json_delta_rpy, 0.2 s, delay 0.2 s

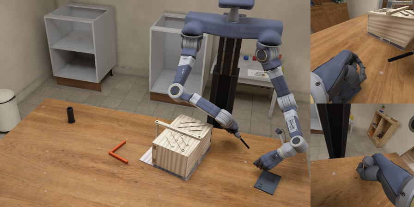R 276 58 78, -21 -21 -95, -78 62 4, 0, tips 35 64 103, 20 38 67, 5 37 67, -9 33 63, -22 31 61. L 472 247 55, -34 -44 -83, -78 63 -2, 0, tips 18 -39 106, 19 -52 108, 7 -44 64, -10 -42 57, -22 -41 52. Base. Camera 1864 80 1230, -81 -23 -53, -28 96 2

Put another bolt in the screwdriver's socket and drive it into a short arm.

{"right": {"position": {"x": 5.4, "y": 5.8, "z": -4.0}, "little": {"little_x": -0.1, "little_y": 0.0, "little_z": -1.0}}, "left": {"position": {"x": -6.5, "y": -3.6, "z": 3.0}, "rotation": {"roll": -0.3, "pitch": 0.9, "yaw": -1.1}}}
